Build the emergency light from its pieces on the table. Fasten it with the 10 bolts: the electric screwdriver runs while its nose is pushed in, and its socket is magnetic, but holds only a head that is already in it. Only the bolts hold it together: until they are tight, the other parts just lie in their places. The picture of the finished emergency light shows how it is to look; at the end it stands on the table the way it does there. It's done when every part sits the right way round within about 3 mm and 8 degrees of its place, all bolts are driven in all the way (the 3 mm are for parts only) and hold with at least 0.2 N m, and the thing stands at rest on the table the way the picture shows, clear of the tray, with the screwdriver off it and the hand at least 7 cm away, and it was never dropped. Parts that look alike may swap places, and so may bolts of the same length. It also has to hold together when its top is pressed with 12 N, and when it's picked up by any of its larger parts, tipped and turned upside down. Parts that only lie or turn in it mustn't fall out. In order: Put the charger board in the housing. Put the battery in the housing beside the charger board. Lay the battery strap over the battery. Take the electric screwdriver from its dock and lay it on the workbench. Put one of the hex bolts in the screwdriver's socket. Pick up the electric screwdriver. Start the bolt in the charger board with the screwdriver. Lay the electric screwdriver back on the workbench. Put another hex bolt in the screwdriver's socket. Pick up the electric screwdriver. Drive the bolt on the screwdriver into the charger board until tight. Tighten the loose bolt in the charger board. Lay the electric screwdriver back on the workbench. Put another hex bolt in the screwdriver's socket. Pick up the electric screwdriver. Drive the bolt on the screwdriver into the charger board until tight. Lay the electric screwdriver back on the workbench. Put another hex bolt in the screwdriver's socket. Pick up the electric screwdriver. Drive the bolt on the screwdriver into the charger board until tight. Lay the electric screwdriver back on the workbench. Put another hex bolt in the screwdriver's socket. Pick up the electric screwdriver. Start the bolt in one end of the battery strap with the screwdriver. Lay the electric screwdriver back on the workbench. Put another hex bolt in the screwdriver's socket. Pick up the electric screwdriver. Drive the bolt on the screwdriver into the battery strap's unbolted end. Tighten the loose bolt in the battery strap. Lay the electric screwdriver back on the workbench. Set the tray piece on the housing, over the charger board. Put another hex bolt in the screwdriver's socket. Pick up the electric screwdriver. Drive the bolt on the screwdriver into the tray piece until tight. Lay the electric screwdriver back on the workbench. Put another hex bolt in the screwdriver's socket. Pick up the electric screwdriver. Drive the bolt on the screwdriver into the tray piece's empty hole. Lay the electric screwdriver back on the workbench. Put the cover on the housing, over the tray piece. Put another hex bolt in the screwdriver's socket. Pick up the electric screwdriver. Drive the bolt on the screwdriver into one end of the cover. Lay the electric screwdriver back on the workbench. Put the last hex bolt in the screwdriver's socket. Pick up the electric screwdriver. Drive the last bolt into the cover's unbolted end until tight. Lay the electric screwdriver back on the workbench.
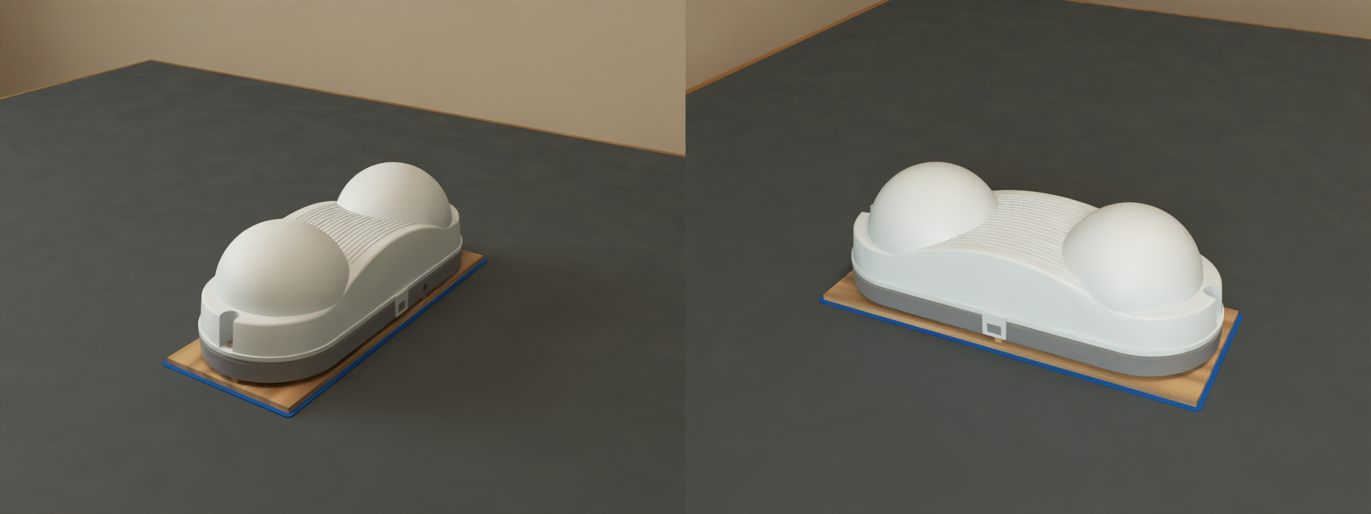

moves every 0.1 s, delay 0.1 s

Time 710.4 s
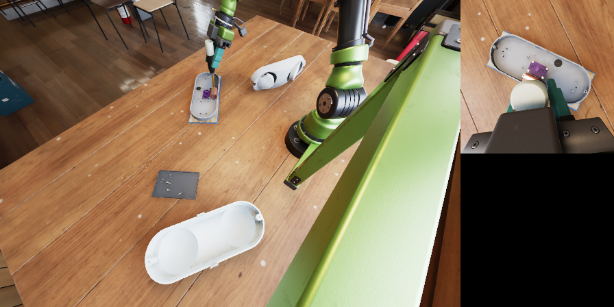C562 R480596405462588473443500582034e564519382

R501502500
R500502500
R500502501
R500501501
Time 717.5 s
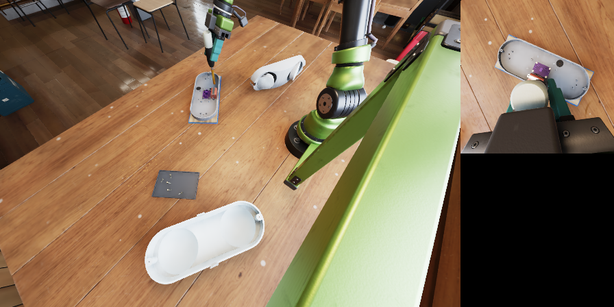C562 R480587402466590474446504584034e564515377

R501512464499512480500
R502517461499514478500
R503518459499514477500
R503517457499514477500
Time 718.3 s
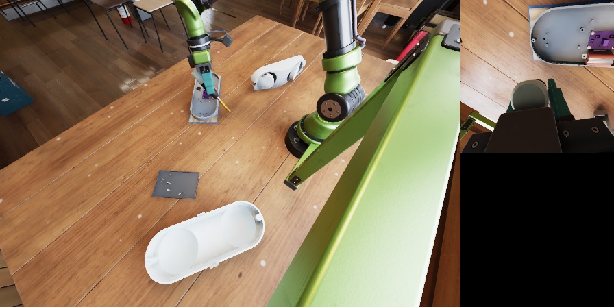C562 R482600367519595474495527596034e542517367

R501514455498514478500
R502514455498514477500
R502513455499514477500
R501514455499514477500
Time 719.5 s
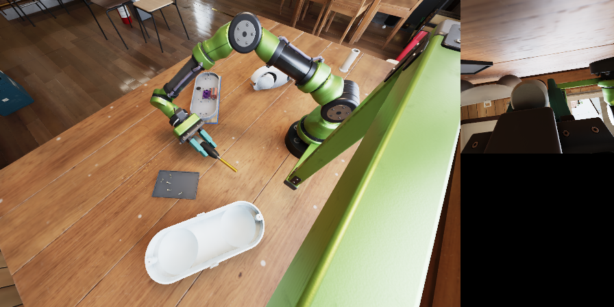C562 R483619315567549444564501577034e508547356

R500518498
R500514500500500500500
R500510501
R500506501
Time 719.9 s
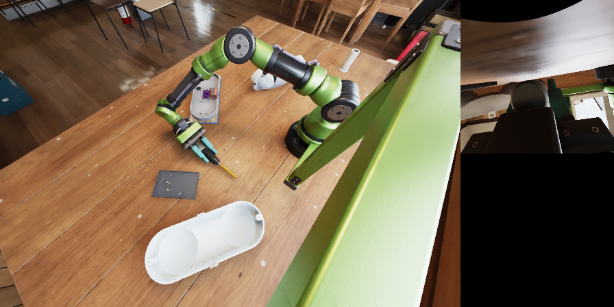C562 R483627314567547443565500576034e506553355

R500503500
hold
hold
hold
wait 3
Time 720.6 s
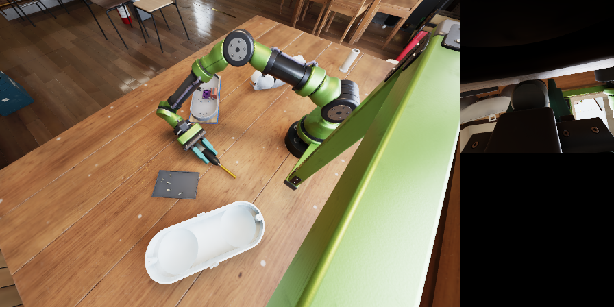C562 R483629314567547443565500576034e505554355

hold
R501501500500500500515
R501501500500500500514
hold
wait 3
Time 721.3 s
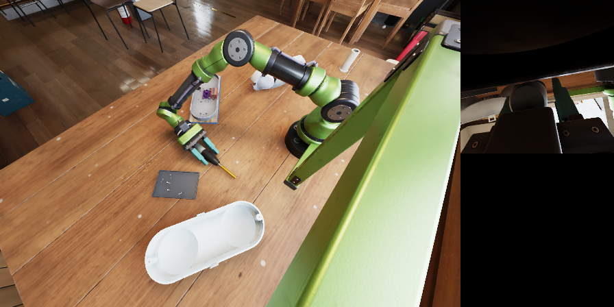C562 R483629314567547443565500576048e505554355

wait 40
R499500500
R498499501
R496498502
R494496505
R492494507
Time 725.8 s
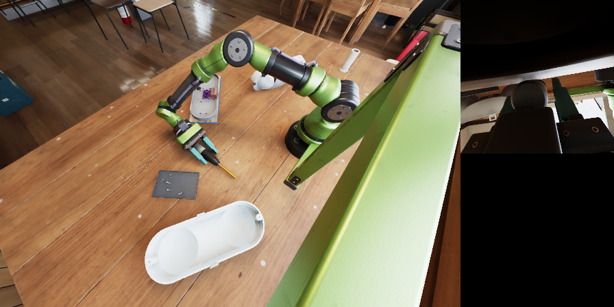C562 R482628314567547443565500576048e505555355

R491493508
R490492508500499501500
R490488507501496502500
R491485505503493504500
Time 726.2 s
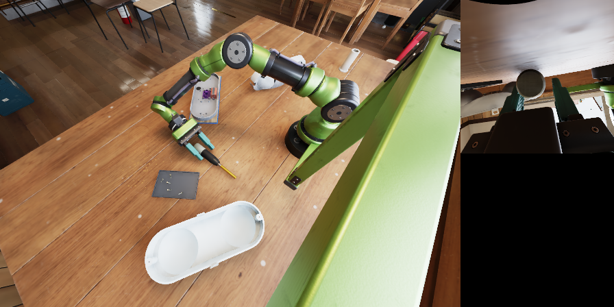C562 R478625318567548443564500576048e505556356

R492484502505487507500
R491483499506481510461
R491487498506476513500
R490491499506474516500
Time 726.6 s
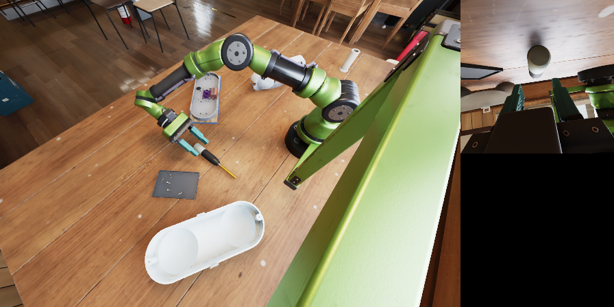C562 R474618319571558460548501588048e504553349

R489493498505473517500
R488495497503472518500
R487496497501472518500
R486497496500472518500e509480493
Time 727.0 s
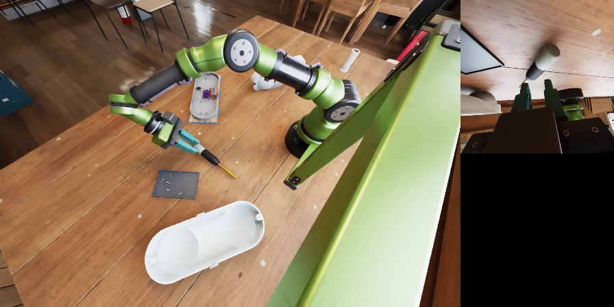C562 R469615318563578494508501600017e505546339

R486498494497472518500
R486498494495472517500
R485498493493472517500
R485498492492472516500
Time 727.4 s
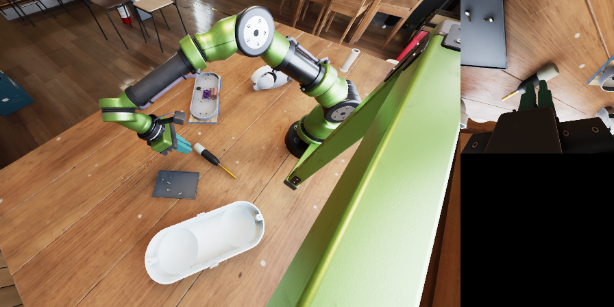C562 R463614316538592513465501594009e510537337

R486498491490473515500
R486498489488473514500
R486499489487472512500
R486499488485472511500e505500524
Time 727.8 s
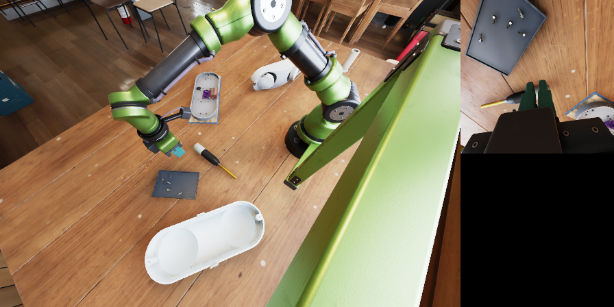C562 R457613312510599508429501570009e515530342

R487500488484472509500
R489501487483472508500
R490502487483473506500
R490503488483473504500
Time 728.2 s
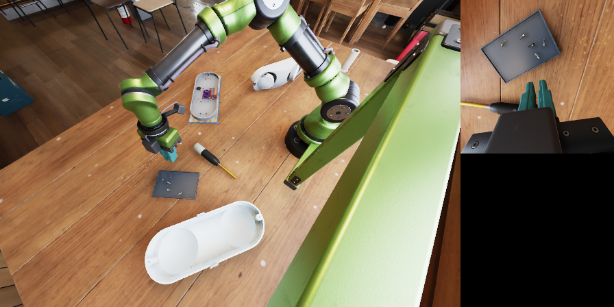C562 R451613306496599485405501533009e517532353

R491506488483474502500
R494509489484476500500
R496511492487480500500
R497512495490484500500
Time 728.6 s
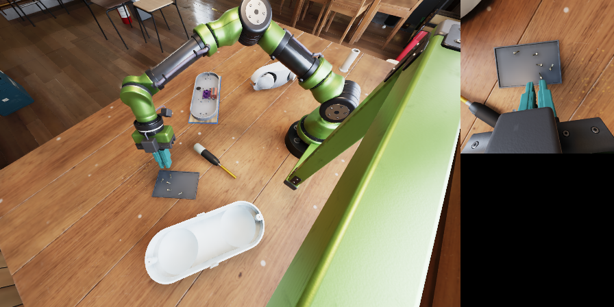C562 R447616301504592460400502493009e511545361

R498512496493490499500
R499509498496494499500
R500505500
hold
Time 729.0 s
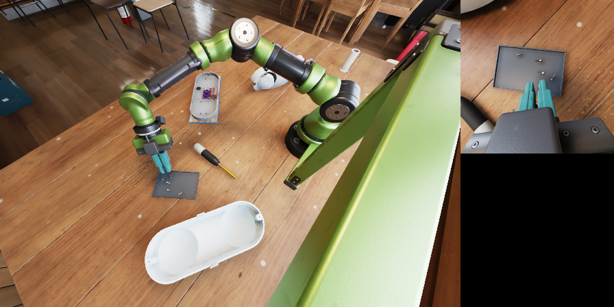C562 R446620299513586451403501476009e507554361

hold
R500500500
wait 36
R500500500500500500504
R500503498
R499507496
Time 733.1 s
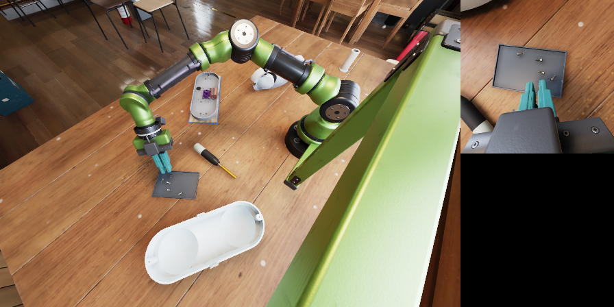C562 R447621299513586451403500476009e507554361

R500511493500499500500
R501515492
R502515492500499500500e496511499
R502512493500499500500
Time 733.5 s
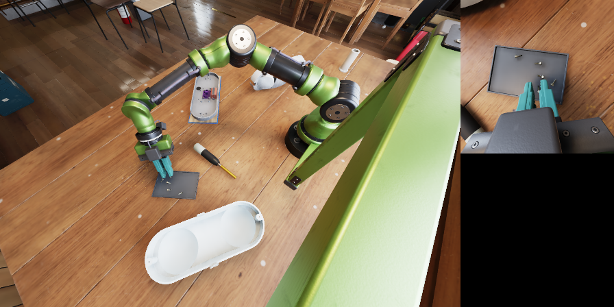C562 R447626296513586451403500475013e506557359

R501508495
R501505497
R500502499
R500501500
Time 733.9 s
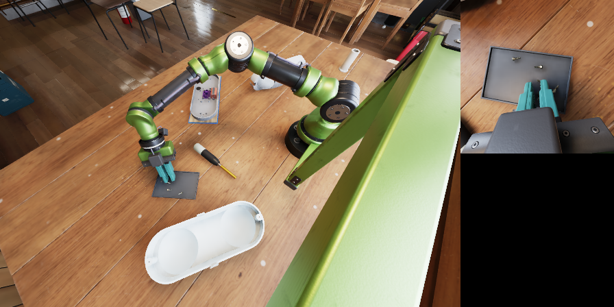C562 R447630294514586451404501474013e505559359

hold
R500501500500500500496
hold
hold
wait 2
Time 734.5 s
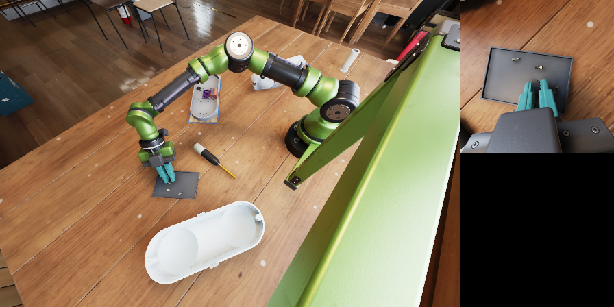C562 R447630294513586451403500474007e505560359

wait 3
R501501500500500500503
R501501500500500500503
R501501500501500500503
R500501500501500500497
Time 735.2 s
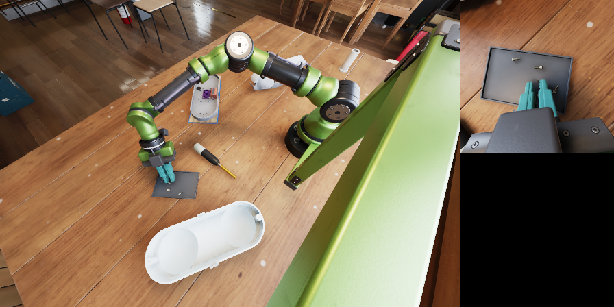C562 R447630294513586451403500474010e505560359

hold
hold
hold
hold
hold
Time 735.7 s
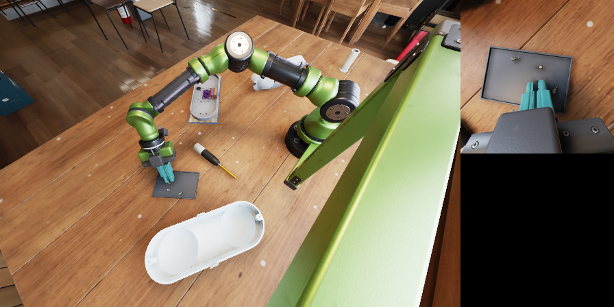C562 R447630294513587452403500474005e505559359

hold
R501500500499500500497
hold
hold
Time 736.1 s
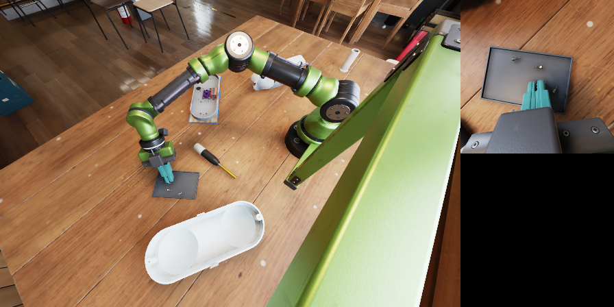C562 R447630294513586452403500474002e505559359

hold
hold
R500501500500500500504
hold
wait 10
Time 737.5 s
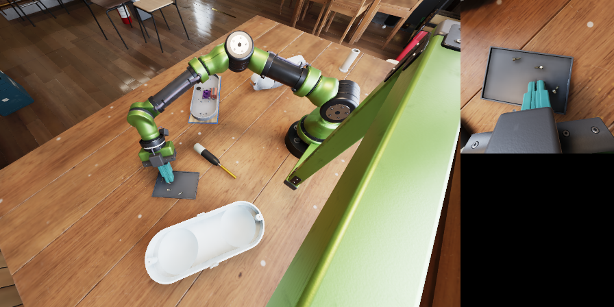C562 R447630294513586451403500474002e505559359

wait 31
R500499500501500500490
R500496499
R500492499500499500500
R502488500
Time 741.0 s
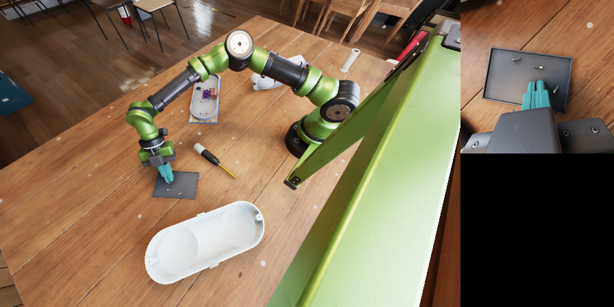C562 R447628294513587452404500474002e505559359

R507484500500498500500
R514482500502496501500
R523483499503494502500
R534483498504491502500
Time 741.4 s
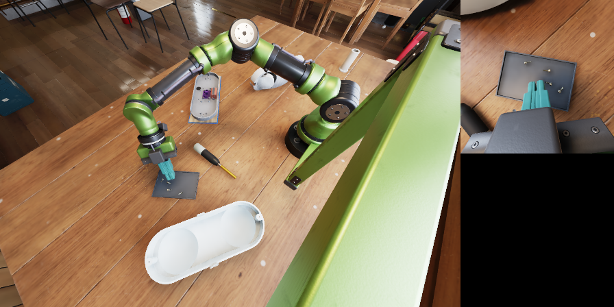C562 R452621294514588454405499469002e507553360

R542485497505489502500
R547488497505487503500
R549493496505486503500e517477507
R549499496506486503500
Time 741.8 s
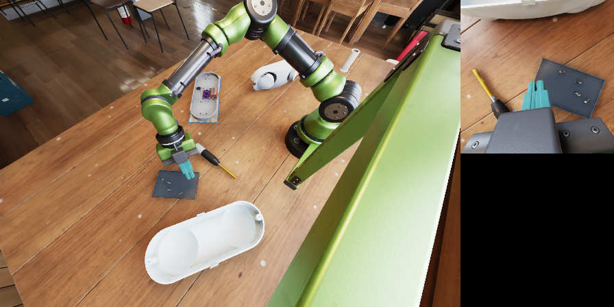C562 R471615292517591463412498453002e515541364

R549504497506486503500
R549509498506487503500
R547514498505487503500
R544518498505488503500
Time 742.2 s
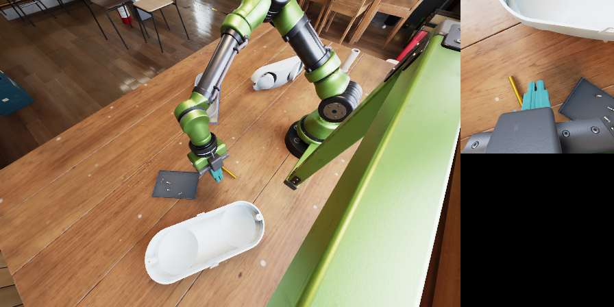C562 R493618291518595476423498436002e521532364

R538518498504490502500e501495494
R530517499503492502500
R521514499502494501500
R512509500502497501500
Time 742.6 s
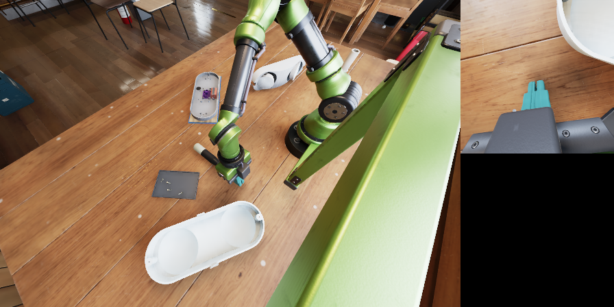C562 R508626290518597484434500425002e523529362

R506504500
R502502500500499500500
hold
hold
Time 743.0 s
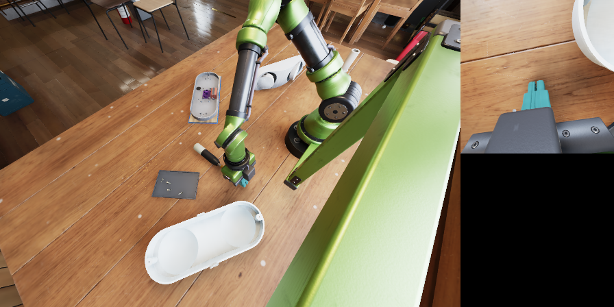C562 R511628290518597485435500424002e522529360

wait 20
R499500501
R497500502
R495501502
R495501502500500499500
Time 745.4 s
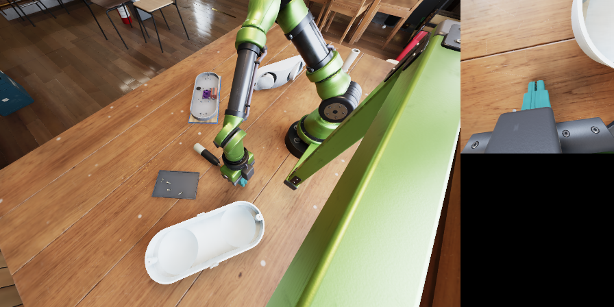C562 R510628291518597485435500424002e522529360

R497500502499500498500
R498500502498500498500
R498500502497500497500
R498500502495500495500
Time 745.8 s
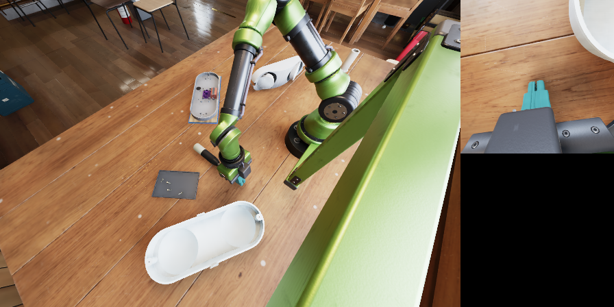C562 R508628292521596483435500424002e522531362

R498500501494500493500
R498500500494500493500
R498500499496500494500
R497500499497500496500
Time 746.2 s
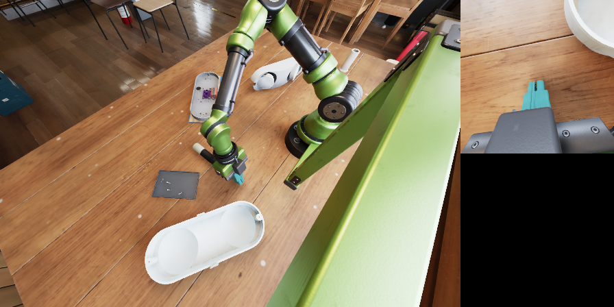C562 R508628292530592475435500424002e520537368

R496500498
R495500498499500499500
R496500498
R496500498499500499500
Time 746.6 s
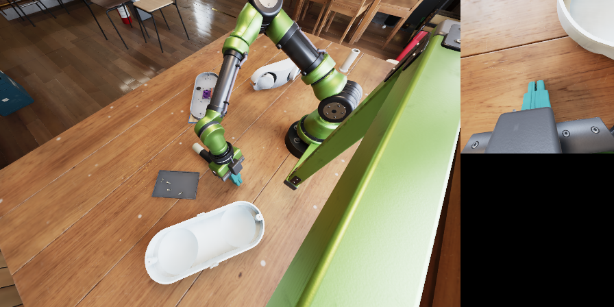C562 R506628291534590472435501424002e518540368

R498500500
R500501503
R501501504500500500500
R502500505
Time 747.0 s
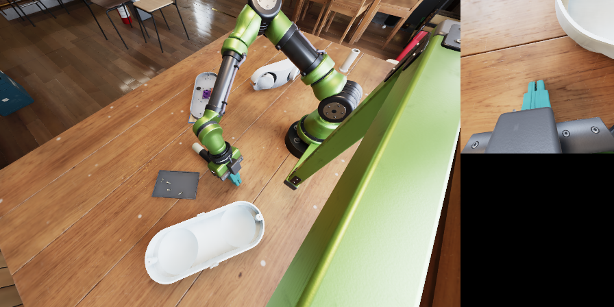C562 R506628291534589471436500424002e518541369

R502500506
R502500506500500500500
R501500505499500499500
R501499504498500498500
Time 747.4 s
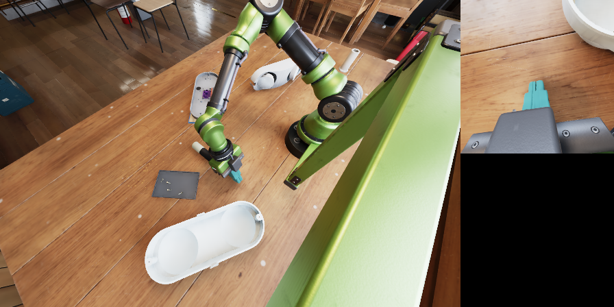C562 R507628294535589471435500424001e519540371

R500499503498500497500
R499499502498500496500
R498499501496500495500
R498499501495500495500
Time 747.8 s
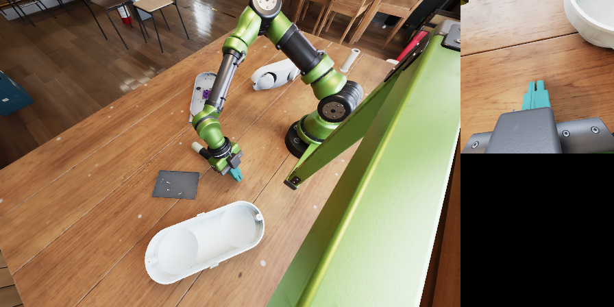C562 R507628294540586467436501423002e519543373

R498499501495500495500
R498498502496500495500
R499498501498500496500
R500499500499500498500
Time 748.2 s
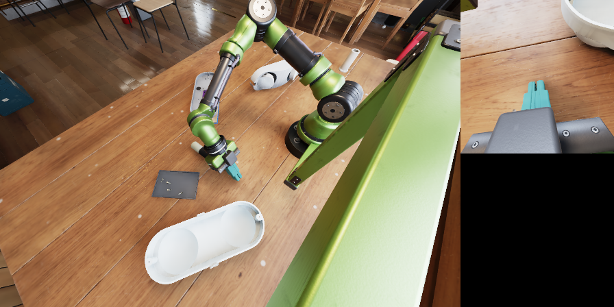C562 R506627295546580462436500423002e518548376

R501499499499500499500
R502498499
hold
hold
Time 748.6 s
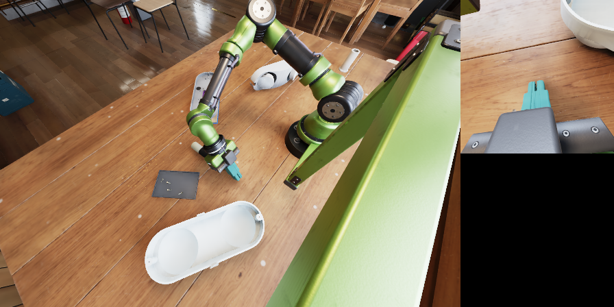C562 R506626295547579461436500423002e518548376

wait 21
R501500500500500499518
hold
hold
hold
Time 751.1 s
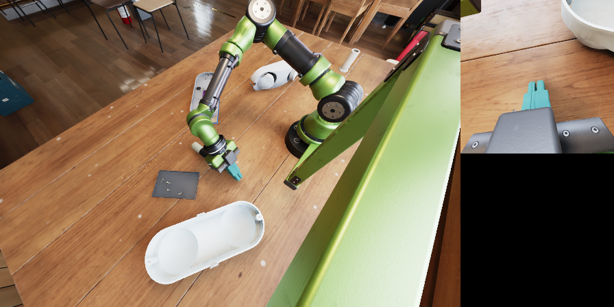C562 R507626295548579461436501423004e518548376

hold
hold
hold
hold
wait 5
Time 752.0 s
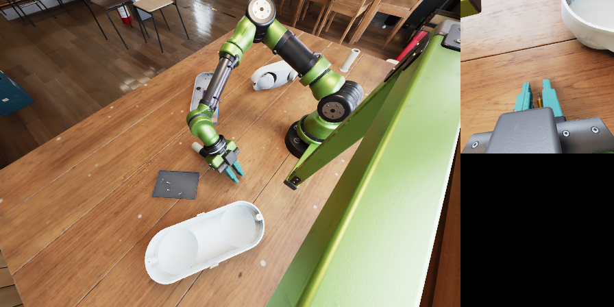C562 R507626295548579461436501423020e518548376

hold
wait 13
R499499500
R497496502
R495492504
